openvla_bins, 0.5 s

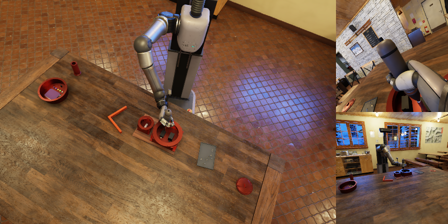R 29 63 1149, 76 64 -13, -61 63 -47, 0, tips 13 43 100, 17 46 104, 3 42 101, -10 43 101. Base. Camera 1168, 10 -51 -85

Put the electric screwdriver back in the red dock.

131 111 103 128 128 128 0 128 128 128 128 128 128 128 128 128 127 129 128 128 128 128
